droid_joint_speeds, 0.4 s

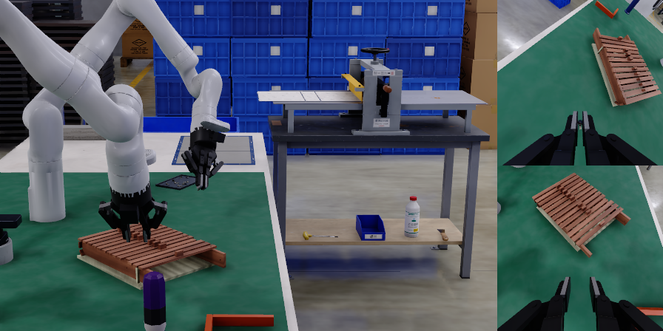R joints -63 37 -65 118 4 46 91, 389 -288 171, 0 50 -86, 100 0 0, 28. L joints -29 42 -16 101 -34 56 95, 497 280 122, -1 -64 -77, -83 -43 37, 6. Camera 584 -1731 669, 2 97 -24, 100 -2 0

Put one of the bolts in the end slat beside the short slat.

[0.00, 0.00, 0.00, 0.00, 0.00, 0.00, 0.00, 0.67, 0.06, 0.34, -0.43, -0.05, -0.21, -0.11, 0.48, 1.00]
